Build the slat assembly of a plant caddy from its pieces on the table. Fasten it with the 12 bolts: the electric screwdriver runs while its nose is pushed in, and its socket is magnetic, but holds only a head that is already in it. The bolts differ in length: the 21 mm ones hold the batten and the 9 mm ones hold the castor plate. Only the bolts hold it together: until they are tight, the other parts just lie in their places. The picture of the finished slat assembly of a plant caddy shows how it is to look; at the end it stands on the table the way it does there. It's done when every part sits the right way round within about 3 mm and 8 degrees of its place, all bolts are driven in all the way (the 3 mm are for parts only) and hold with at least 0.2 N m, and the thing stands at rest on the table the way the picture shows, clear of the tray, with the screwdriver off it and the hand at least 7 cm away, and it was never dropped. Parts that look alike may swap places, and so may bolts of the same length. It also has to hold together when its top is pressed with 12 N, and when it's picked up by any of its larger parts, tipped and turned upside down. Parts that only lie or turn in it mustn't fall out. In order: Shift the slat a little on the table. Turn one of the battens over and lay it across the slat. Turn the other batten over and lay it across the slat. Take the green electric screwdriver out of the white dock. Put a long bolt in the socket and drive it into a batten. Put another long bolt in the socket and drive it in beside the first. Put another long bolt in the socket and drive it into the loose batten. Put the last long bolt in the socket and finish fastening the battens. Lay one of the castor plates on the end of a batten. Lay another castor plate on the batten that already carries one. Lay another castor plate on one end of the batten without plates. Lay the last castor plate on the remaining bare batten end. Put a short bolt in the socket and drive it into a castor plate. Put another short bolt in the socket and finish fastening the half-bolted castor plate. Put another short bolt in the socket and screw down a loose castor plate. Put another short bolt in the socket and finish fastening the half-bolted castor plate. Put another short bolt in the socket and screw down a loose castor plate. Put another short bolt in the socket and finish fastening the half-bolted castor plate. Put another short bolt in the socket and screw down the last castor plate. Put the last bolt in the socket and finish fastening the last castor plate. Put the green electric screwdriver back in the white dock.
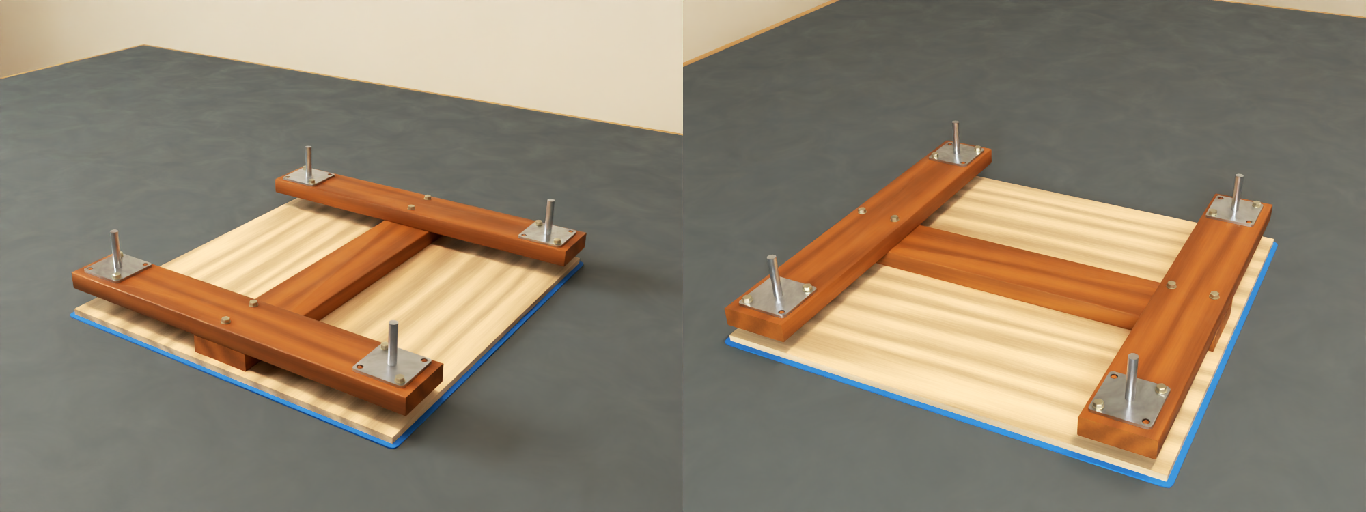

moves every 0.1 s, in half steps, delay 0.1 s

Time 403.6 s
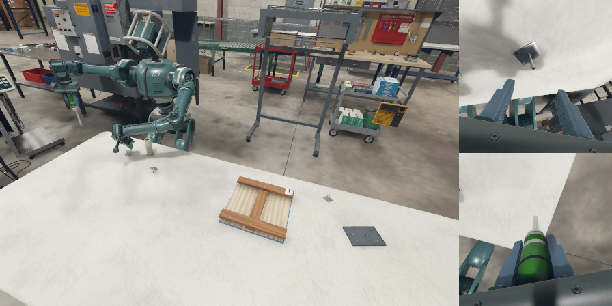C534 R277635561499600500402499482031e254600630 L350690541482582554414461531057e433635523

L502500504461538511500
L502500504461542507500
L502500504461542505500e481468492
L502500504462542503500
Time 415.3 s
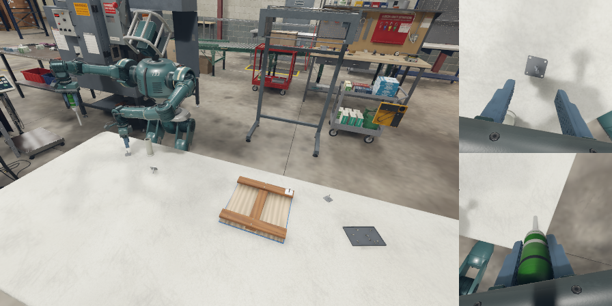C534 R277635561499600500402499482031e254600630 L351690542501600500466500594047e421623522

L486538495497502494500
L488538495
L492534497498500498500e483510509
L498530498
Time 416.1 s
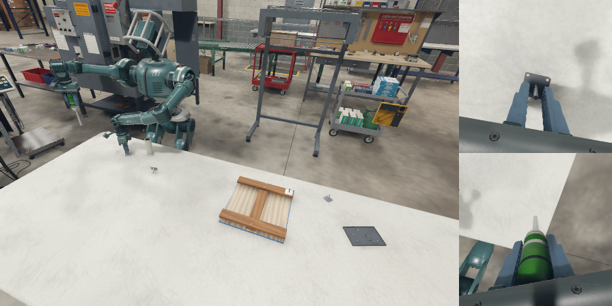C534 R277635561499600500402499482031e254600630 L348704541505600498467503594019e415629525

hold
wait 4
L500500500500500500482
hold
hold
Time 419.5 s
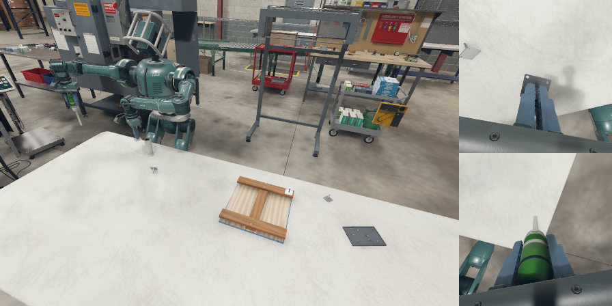C534 R277635561499600500402499482031e254600630 L377668530503600499432503574005e449609518

L593482468498466500500
L595492466500464500500
L595500466500462500500
L595506468500462500500
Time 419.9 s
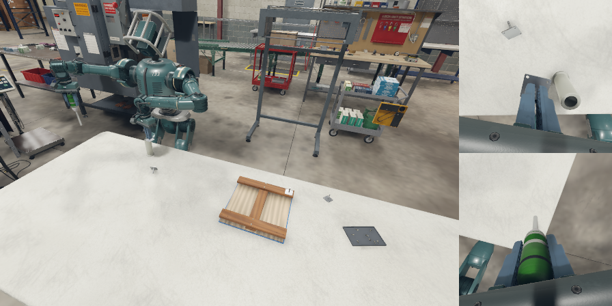C534 R277635561499600500402499482031e254600630 L398666523503600499415503552005e471608524

L595510468500464500500e588496548
L595510468498464500500
L595508468498462500500
L593508468500462500500
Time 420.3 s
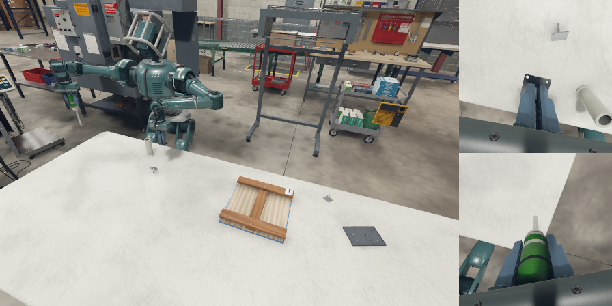C534 R277635561499600500402499482031e255601630 L420668516503600499403503525005e490608536

L593508468500464500500
L593508468500464500500
L595508466498462500500e545492556
L595508466498464502500
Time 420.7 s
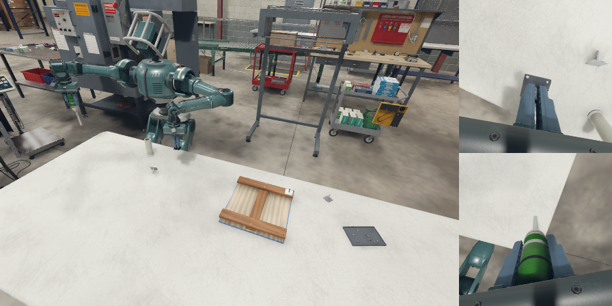C534 R277635561499600500402499482031e254600630 L440669508502600500400502496005e502608549

L595510468500464502500
L595512468500462500500
L593510468498462500500
L595508468498464500500
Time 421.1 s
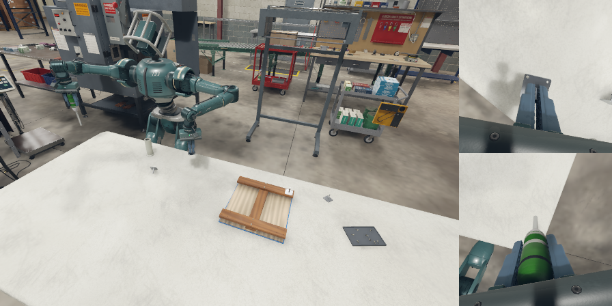C534 R277635561499600500402499482031e254600630 L464672500501600500406501465005e508607559

L595508466500464500500
L595508466500464500500
L595508466500464500500
L595508466498462500500
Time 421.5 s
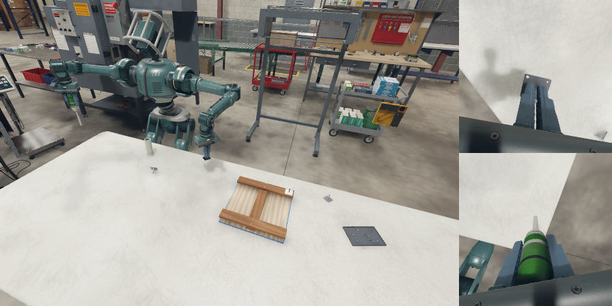C534 R277635561499600500402499482031e254600630 L483674494500600501418501443005e510607562

L595508466498462500500
L597508466500464500500
L593508468500464500500
L593510468500464500500
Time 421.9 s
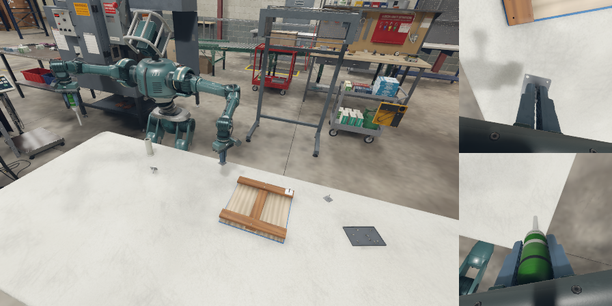C534 R277635561499600500402499482031e254600630 L504676486500600500438500422005e509607560

L593510468500464500500
L589508467498464498500e474506456
Re500502500 L575506472498470498500
L556506479500478498500e470508455
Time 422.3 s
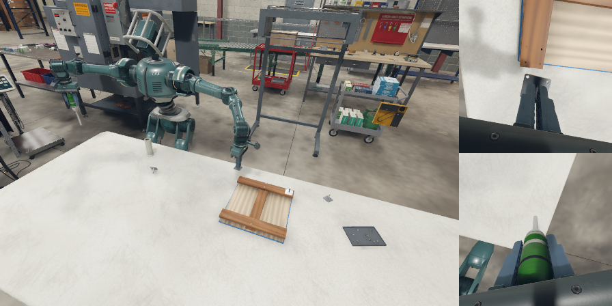C534 R277635561499600500402499482031e254599630 L523677480499600500460500408005e503610551

L529502486500488500500
hold
hold
hold
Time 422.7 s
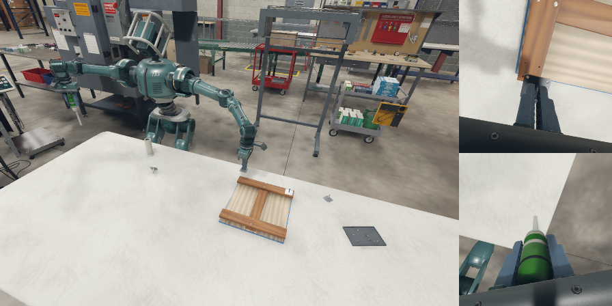C534 R277635561499600500402499482031e255600630 L527678478499600500465500406005e501610547

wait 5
L502500500
hold
hold
hold
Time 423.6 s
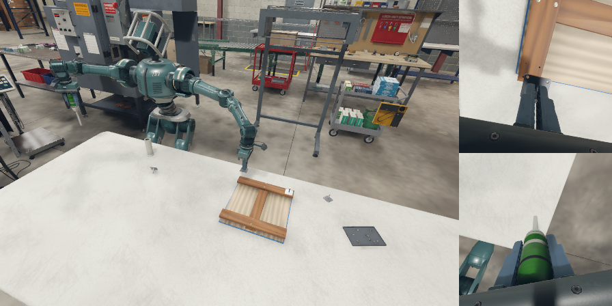C534 R277635561499600500402499482031e255600630 L527678478499600500465500406005e501610547

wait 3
L500510502
L502528504
L503542506
L503550506
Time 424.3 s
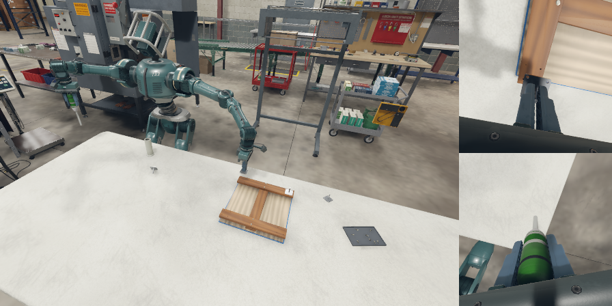C534 R277635561499600500402499482031e255600630 L527683479499600500465500406005e500612547

L503546506
L502534504
L502526502
L502522500
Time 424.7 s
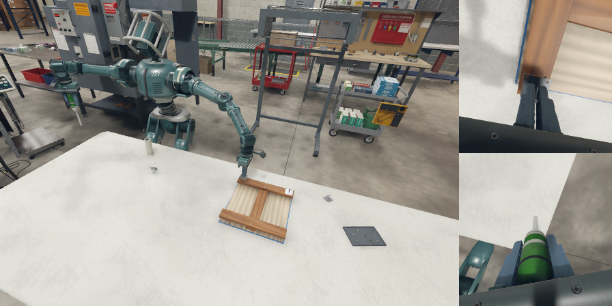C534 R277635561499600500402499482031e255600630 L528692480499600500465500406005e499616546

L500516500
hold
hold
hold
hold
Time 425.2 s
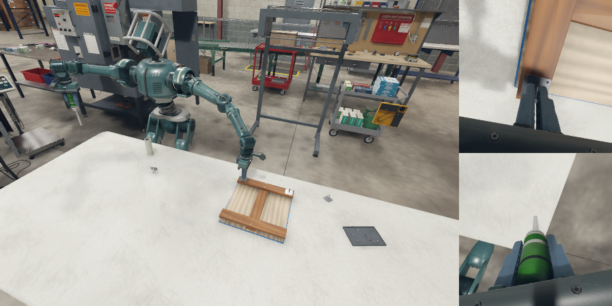C534 R277635561499600500402499482031e255600630 L528694480499600500465500406005e498617545

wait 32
L500502500
L496506502500498500500
L494508501500496500500
L496510502
L498510500
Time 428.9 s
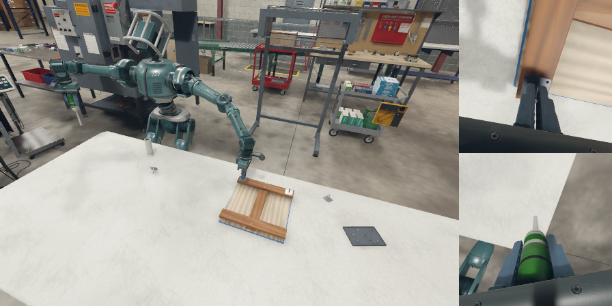C534 R277635561499600500402499482031e255600630 L527695480500600500467500406005e498617545

hold
hold
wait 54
L500502500500500500514
hold
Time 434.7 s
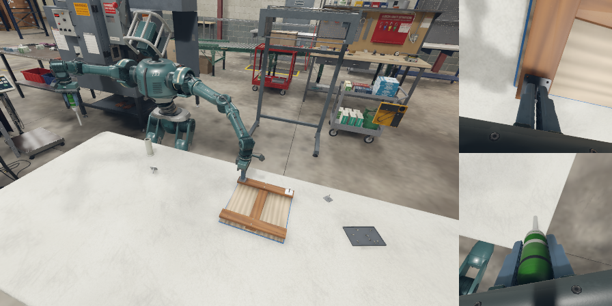C534 R277635561499600500402499482031e255600630 L527696480499600500467500406005e498617545

hold
hold
hold
hold
L502490500
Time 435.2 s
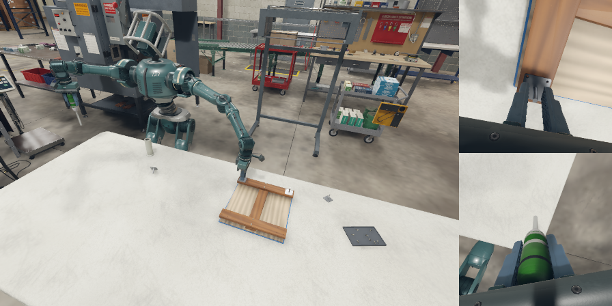C534 R277635561499600500402499482031e255600630 L527696480499600500467500406019e498617545

L502468500
L494450499500504500537
L484438501500510500500
L470448503504524500500
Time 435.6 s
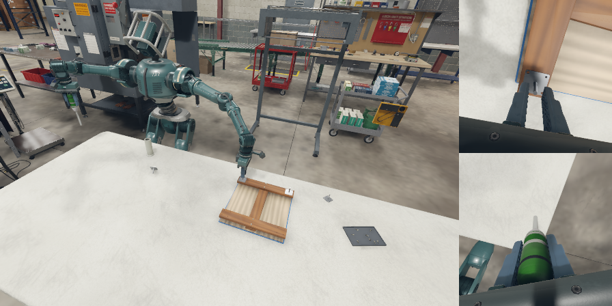C534 R277635561499600500402499482031e255600630 L526688480499600500465500406028e502613549

L457472504508542503500
L448490504508556505500
L443500505508560505500
L441502505510560505500e497494494
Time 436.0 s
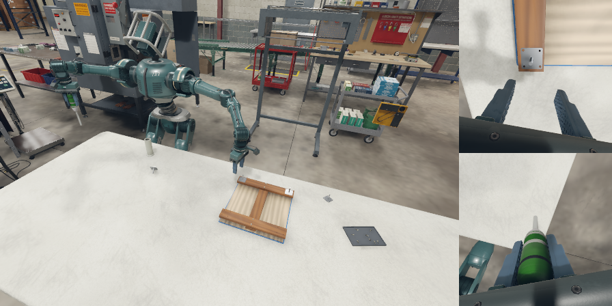C534 R277635561499600500402499482031e254600630 L516682481498600505435503424056e503611550

L439504505510558505500
L439502505508558505500
L441504505507558507500
L439504505509558509500
